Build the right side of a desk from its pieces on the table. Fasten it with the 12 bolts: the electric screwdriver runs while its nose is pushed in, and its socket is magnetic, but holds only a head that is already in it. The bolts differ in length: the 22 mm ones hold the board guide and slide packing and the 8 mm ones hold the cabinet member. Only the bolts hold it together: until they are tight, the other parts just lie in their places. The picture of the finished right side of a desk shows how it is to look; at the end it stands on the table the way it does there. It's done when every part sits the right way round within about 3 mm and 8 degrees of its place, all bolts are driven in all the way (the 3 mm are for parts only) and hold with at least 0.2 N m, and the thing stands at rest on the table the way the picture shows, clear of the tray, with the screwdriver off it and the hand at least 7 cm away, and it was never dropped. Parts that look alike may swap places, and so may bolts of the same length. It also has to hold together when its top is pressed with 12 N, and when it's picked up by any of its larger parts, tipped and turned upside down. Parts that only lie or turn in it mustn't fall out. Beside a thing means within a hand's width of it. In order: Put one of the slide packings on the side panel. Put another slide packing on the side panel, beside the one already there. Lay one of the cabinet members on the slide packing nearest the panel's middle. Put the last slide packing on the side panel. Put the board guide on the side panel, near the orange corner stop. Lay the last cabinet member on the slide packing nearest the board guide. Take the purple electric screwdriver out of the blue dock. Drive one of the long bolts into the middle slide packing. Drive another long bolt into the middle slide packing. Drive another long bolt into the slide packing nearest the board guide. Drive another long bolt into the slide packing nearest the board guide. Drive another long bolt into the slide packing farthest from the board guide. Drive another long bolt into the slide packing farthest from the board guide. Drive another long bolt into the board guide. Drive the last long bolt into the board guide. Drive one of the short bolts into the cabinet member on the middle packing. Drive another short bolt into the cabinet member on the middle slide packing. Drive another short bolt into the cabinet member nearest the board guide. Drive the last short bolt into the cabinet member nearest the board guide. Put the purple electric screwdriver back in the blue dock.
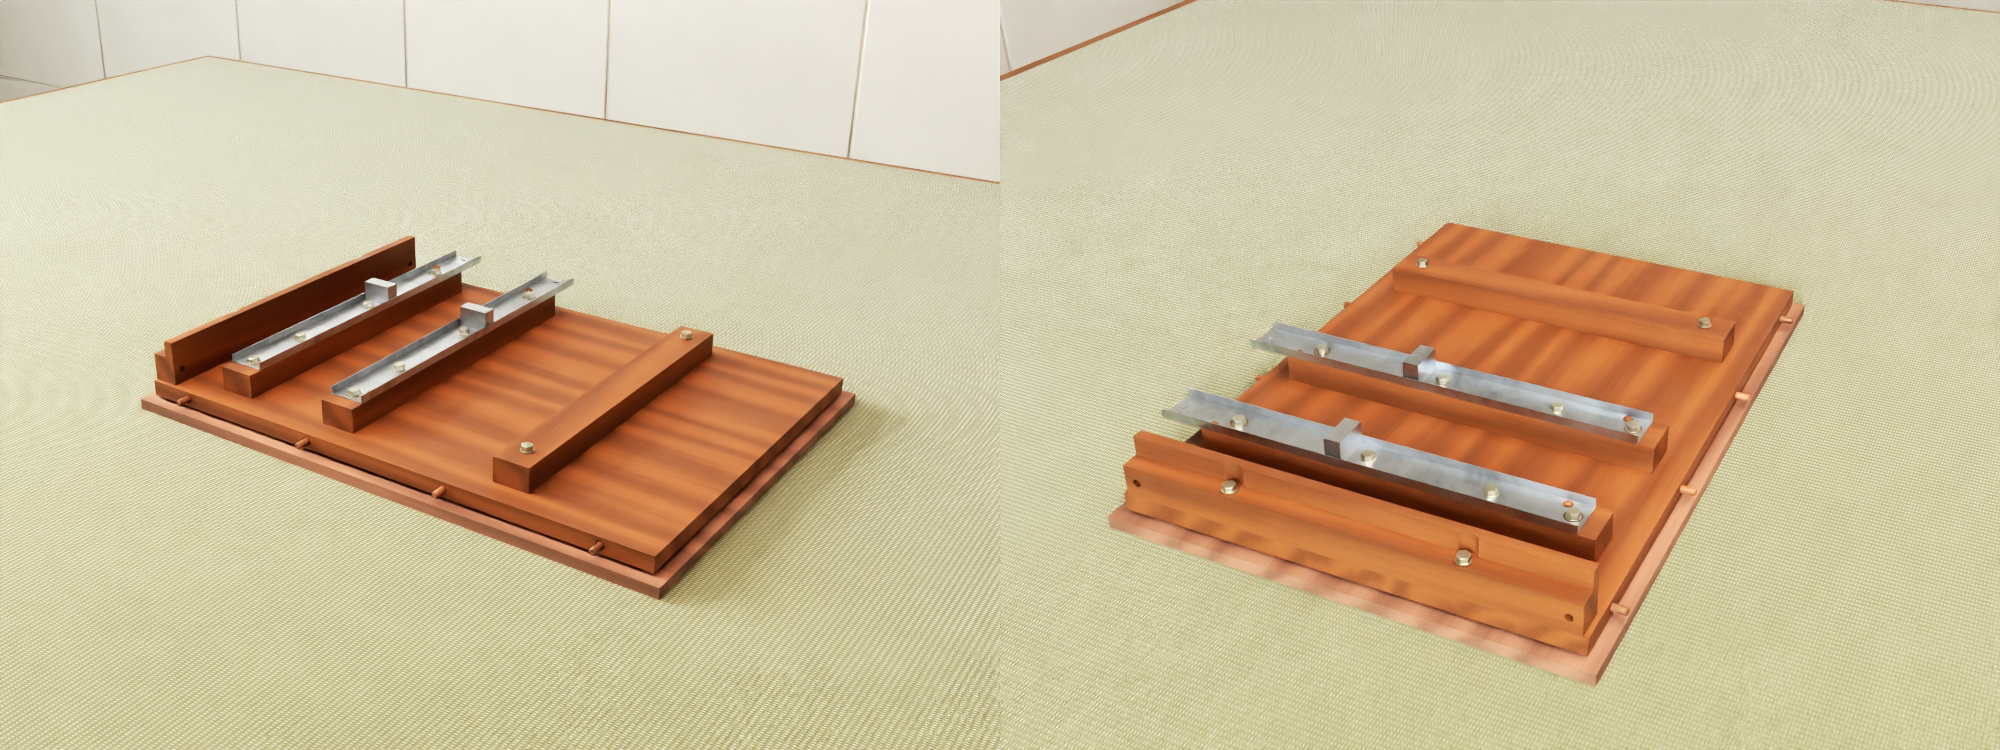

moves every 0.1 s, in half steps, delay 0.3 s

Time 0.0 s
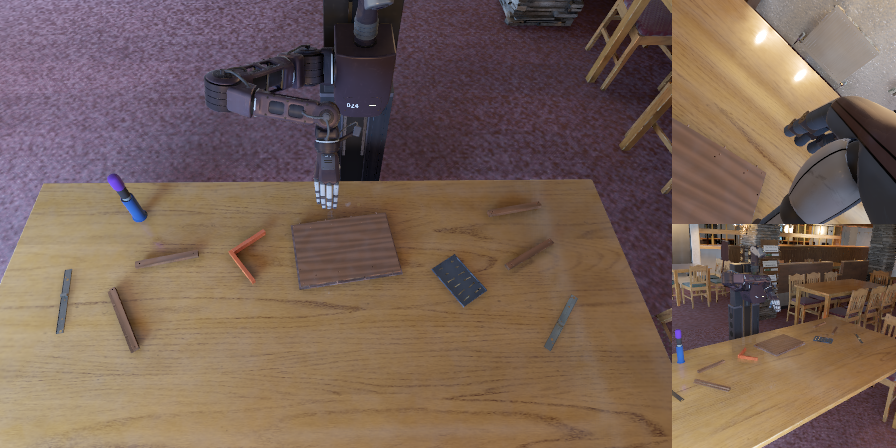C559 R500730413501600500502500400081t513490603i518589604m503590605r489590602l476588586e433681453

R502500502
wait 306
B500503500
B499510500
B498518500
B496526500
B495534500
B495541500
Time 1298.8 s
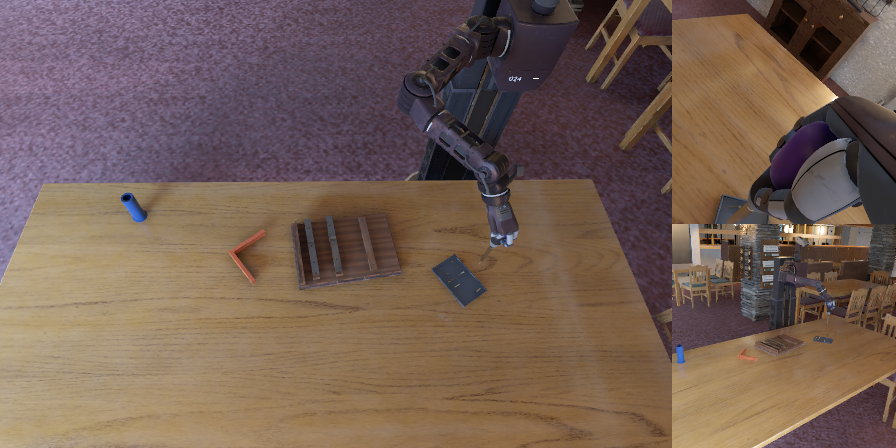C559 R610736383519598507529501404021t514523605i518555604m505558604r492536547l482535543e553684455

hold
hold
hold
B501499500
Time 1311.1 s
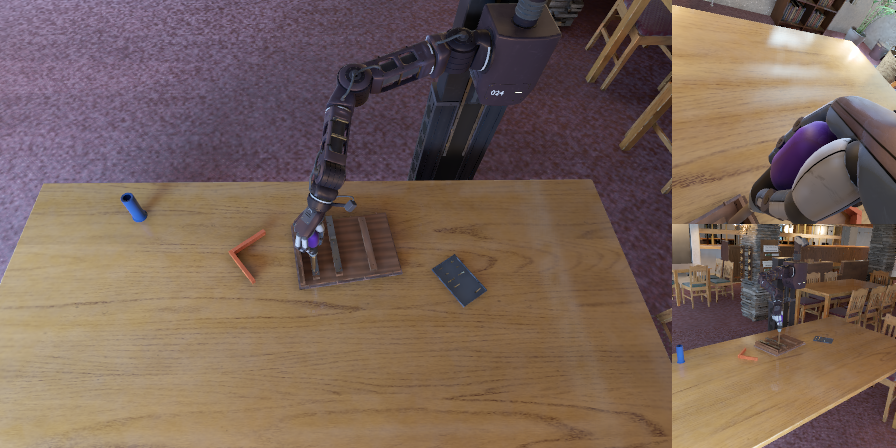C559 R487746380515598485425501434021t513523605i519554605m505558604r492536547l482535543e514688467

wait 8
Rm500490497
hold
hold
Rm500489496
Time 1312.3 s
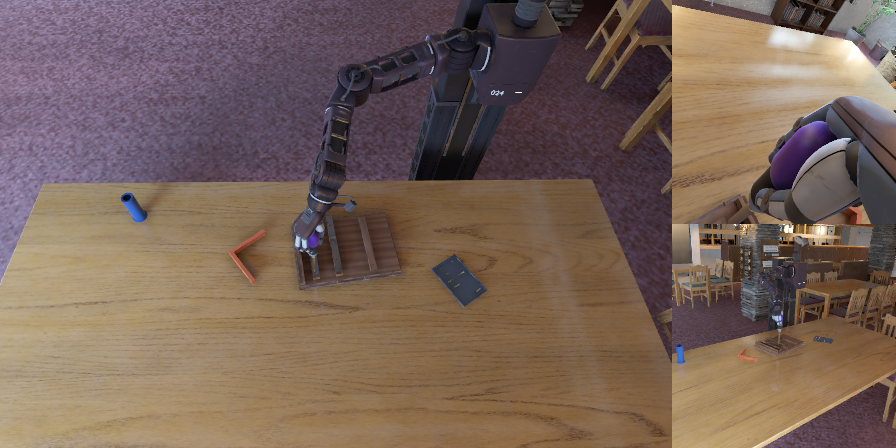C559 R487746380515598485425501434021t513523605i519554605m505558604r492536547l482535543e514688467

Ri499494498
hold
hold
Ri500495498
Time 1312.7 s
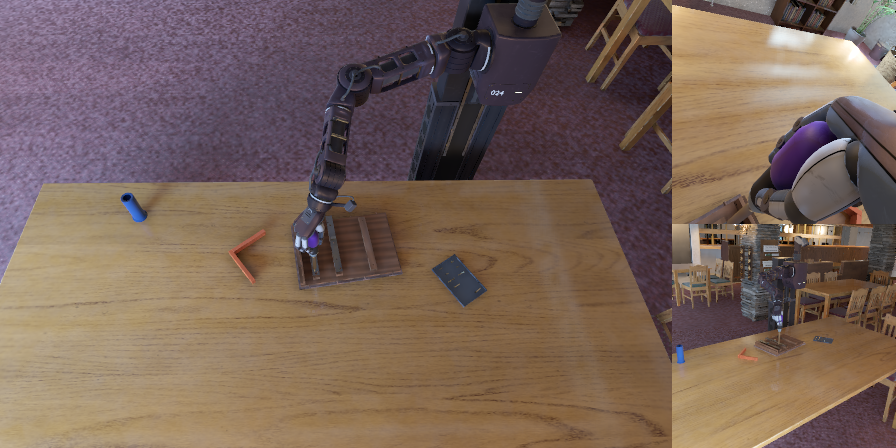C559 R487746380515598485425501434021t513522605i519554605m505558604r492536547l482535543e514688467

hold
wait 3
R504498502
R506500502
R510502502
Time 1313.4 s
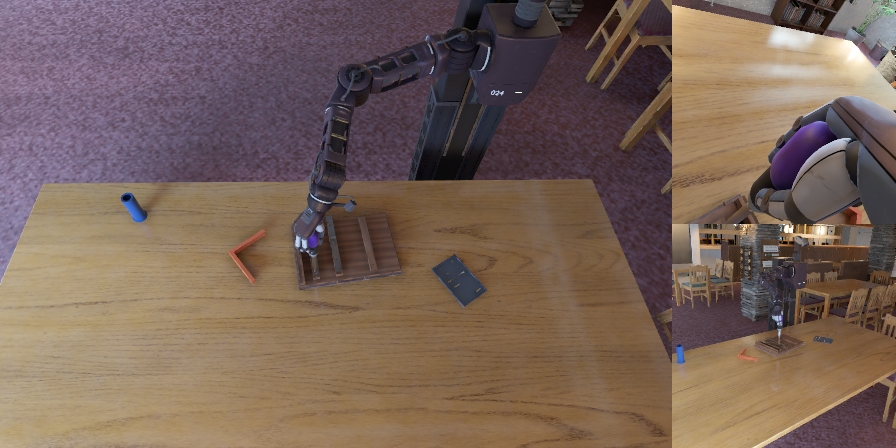C559 R487746380515598485425501434021t513522605i519554604m505558604r492536547l482535543e514688467

R510504502
R508504502
R506504502
R504502502i499495499
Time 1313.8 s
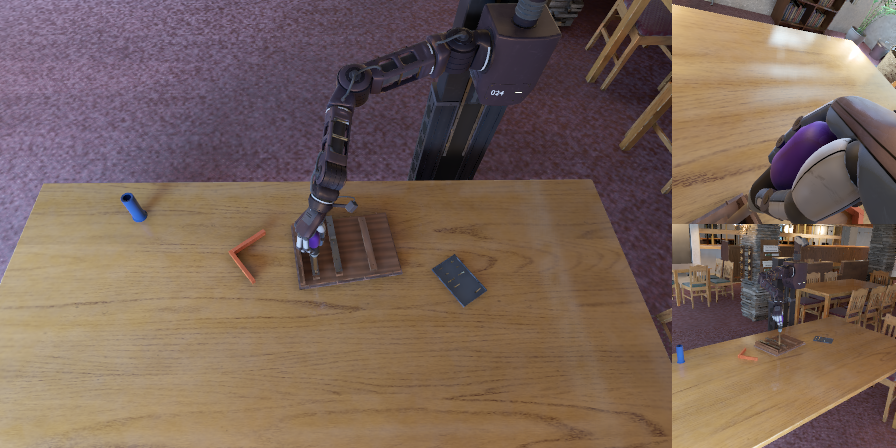C559 R488747380515598485425501434021t513522605i519554604m505558604r492536547l482535543e514688467

R504502502
R502502502
R502502502
R500500502
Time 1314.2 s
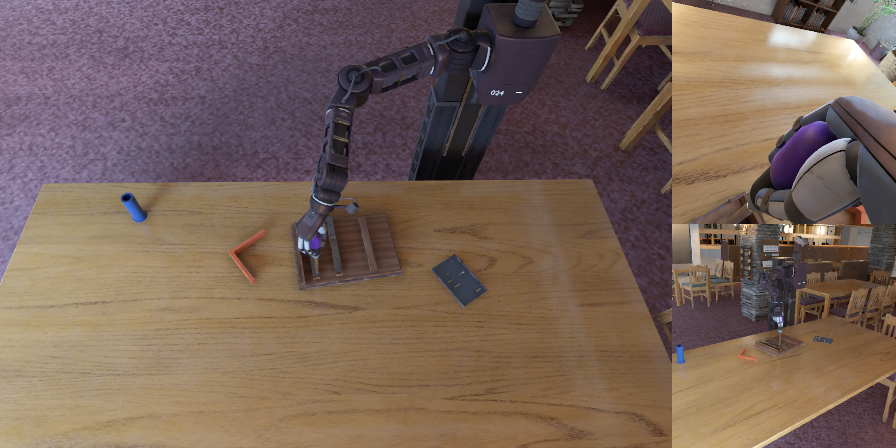C559 R489748380515598485425501434021t513522604i519554605m505558604r492536547l482535543e514688467

R502500502
R502500502
R502502502
R502502502
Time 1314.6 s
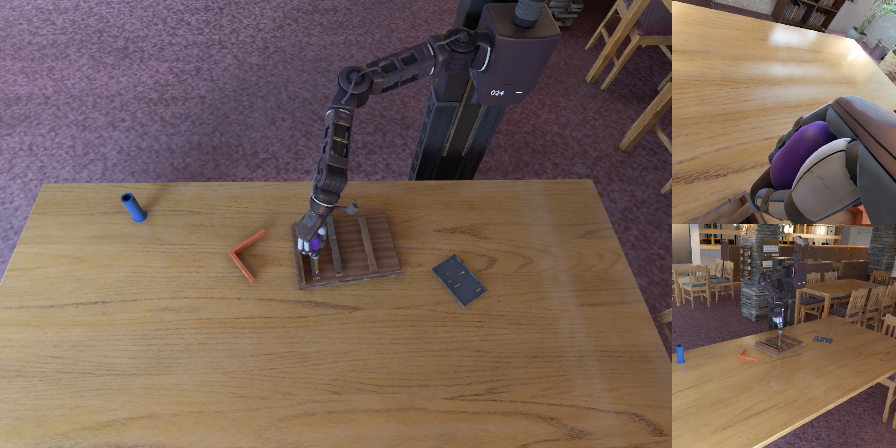C559 R488749380515598485425501434021t513522604i519554605m505558604r492536547l482535543e514689467

R502496502
hold
hold
hold
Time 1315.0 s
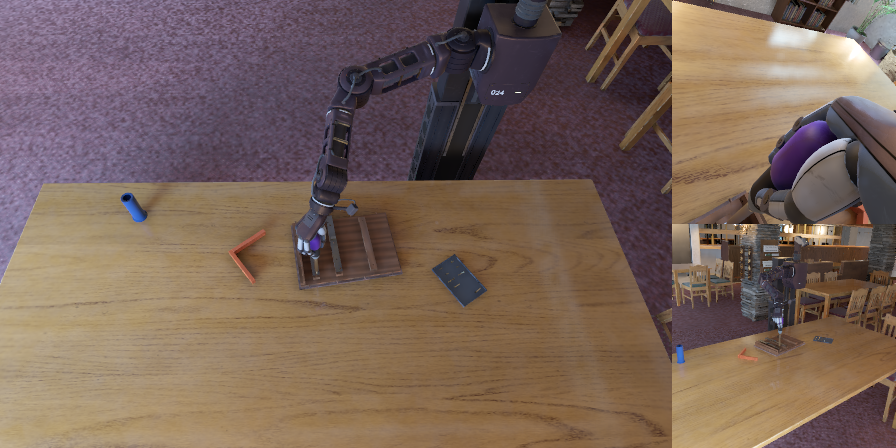C559 R488749380515598485425501434021t513523604i519554605m505558604r492536547l482535543e514689467

hold
hold
hold
hold
hold
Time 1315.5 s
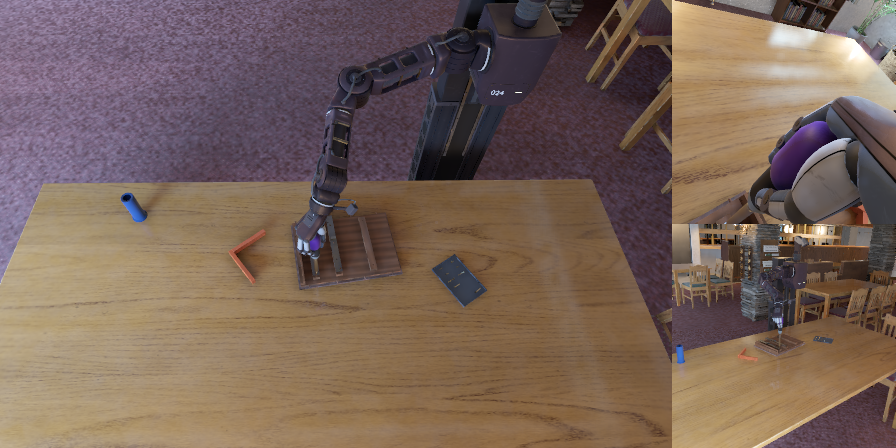C559 R488749380515598485425501434021t513523604i519554605m505558604r492536547l482535543e514689467

hold
hold
hold
hold
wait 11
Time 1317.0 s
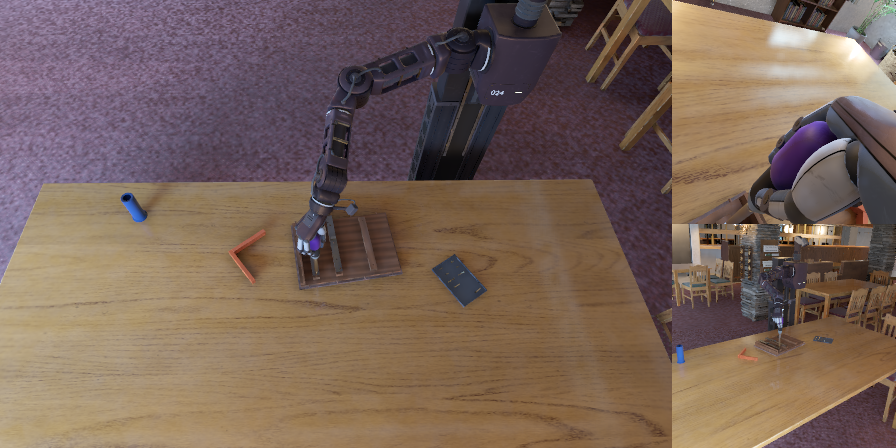C559 R488749380515598485425501434021t513523604i519554605m505558604r492536547l482535543e514689467

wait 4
R502494502
R500494502
hold
R500496502
R500498502
R502500502
R502502502
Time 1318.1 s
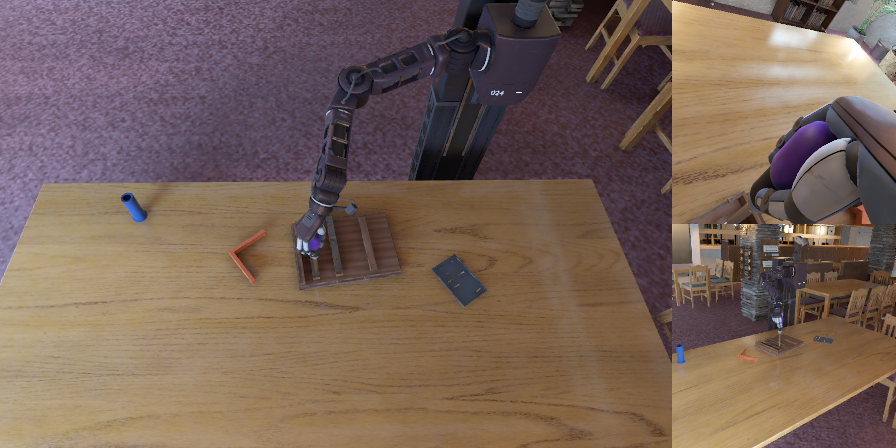C559 R488749380515598485425501434021t513523604i519554605m505558604r492536547l482535543e514689467

R502502502
R502496502
hold
hold
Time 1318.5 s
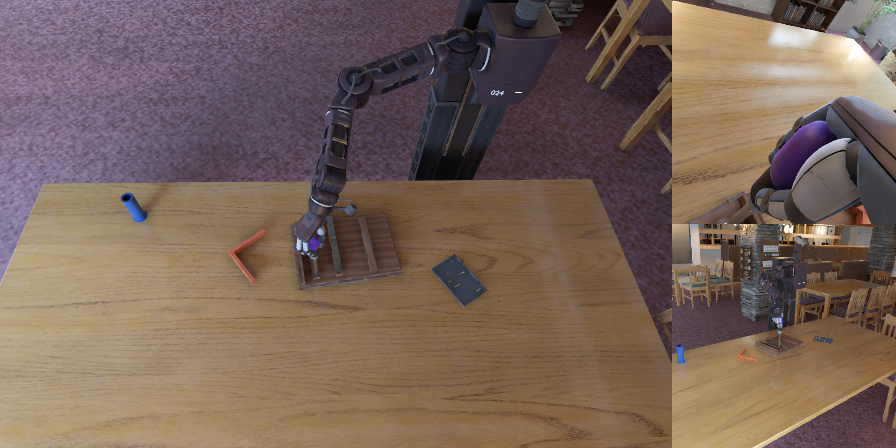C559 R488749380515598484425501434021t513523604i519554605m505558604r492536547l482535543e514689467

hold
hold
hold
hold
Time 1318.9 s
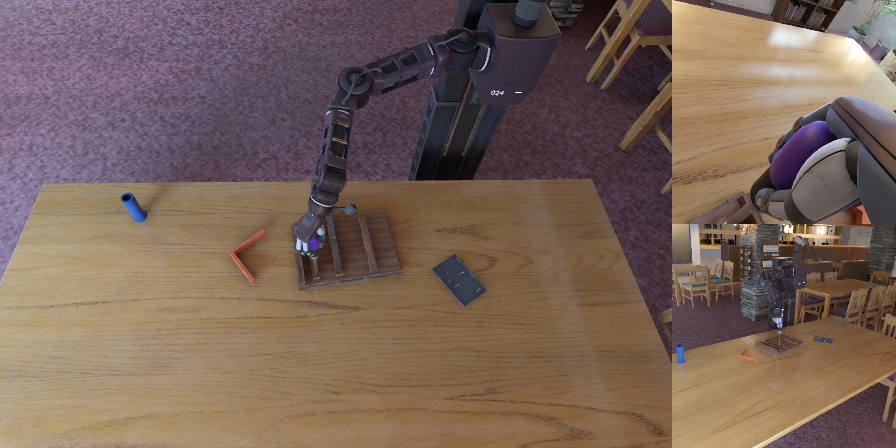C559 R488749380515598485425501434021t513523604i519554605m505558604r492536547l482535543e514689467

hold
hold
hold
hold
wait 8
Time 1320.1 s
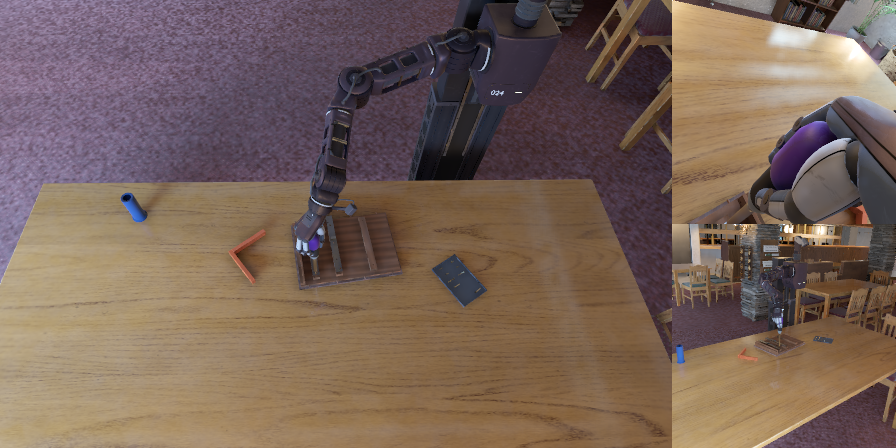C559 R488749380515598485425501434021t513523604i519554605m505558604r492536547l482535543e514689467

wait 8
R504494502
R504496502
hold
R504500502
R504500502
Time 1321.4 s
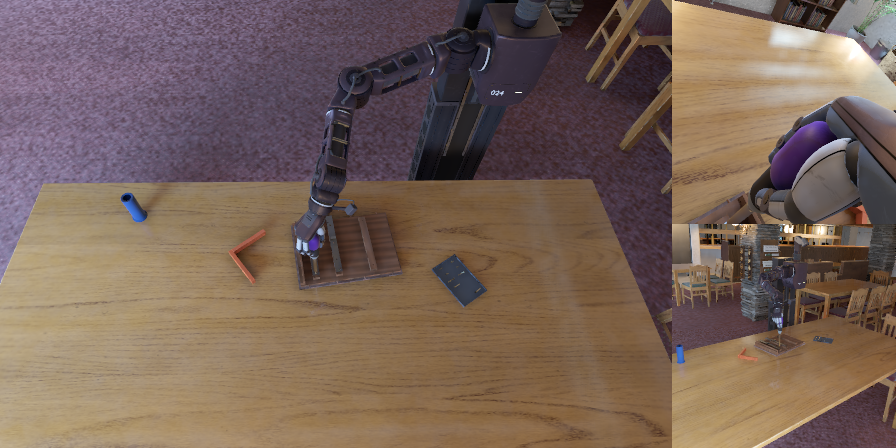C559 R488749380515598485425501434021t513523604i519554605m505558604r492536547l482535543e514689467

R504502502
R502502502
R502504502
R502506504
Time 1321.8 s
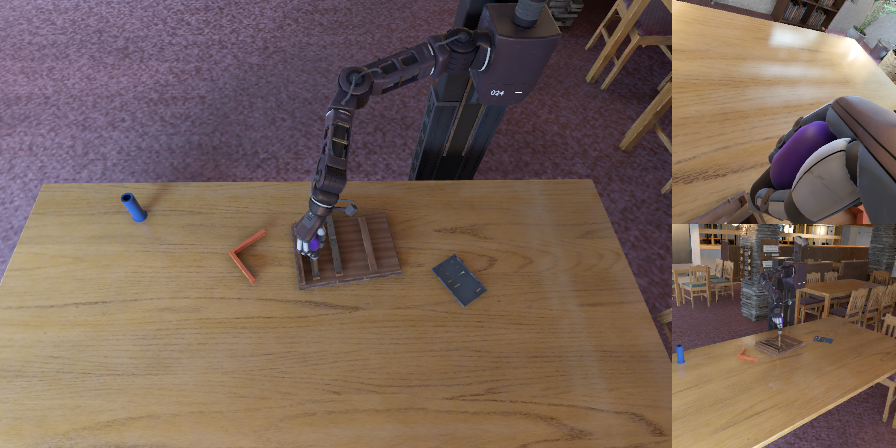C559 R488750380515598485425501434021t513523604i519554605m505558604r492536547l482535543e514689467

R502508504
R502508504t500515496
R504508502
R504508502
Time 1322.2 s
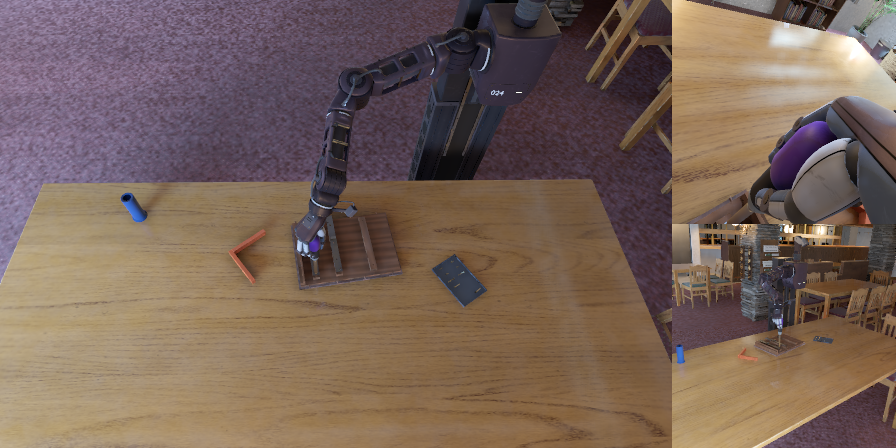C559 R488752380515598485425501434021t513523604i519554605m505558604r492536547l482535543e515690466

R502506502
R502496502
hold
hold
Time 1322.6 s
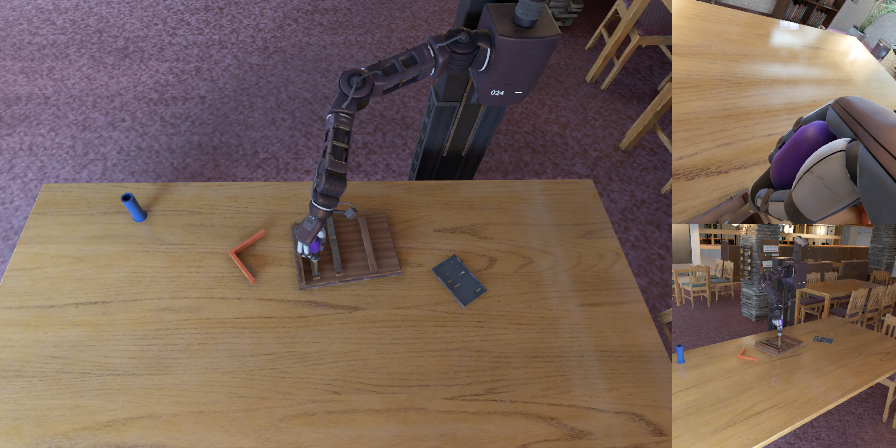C559 R488753380515598484425501434021t513522605i519554605m505558604r492536547l482535543e515690466

hold
hold
hold
hold
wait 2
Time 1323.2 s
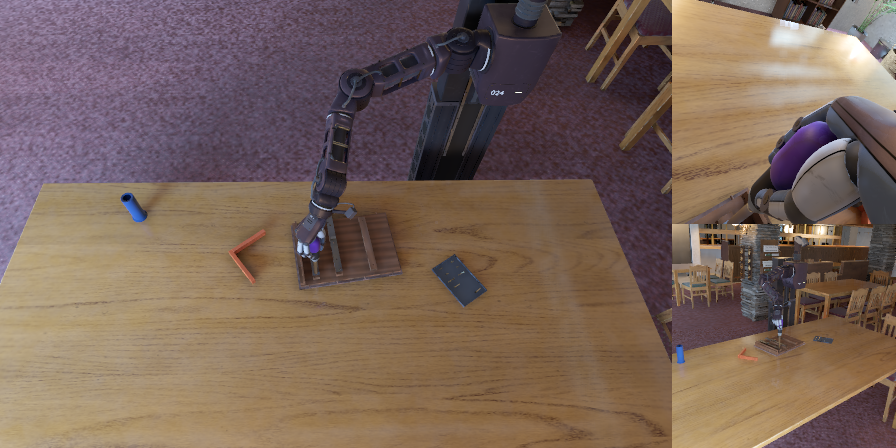C559 R488753380515598485425501434021t513522605i519554605m505558604r492536547l482535543e515690466

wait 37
Rt501519494i499494498m500488495
R502500502t502526490i499490496m500485493
R502506504t502527490m500484493
R504510504t502528489i499489496m499483493
R502514502
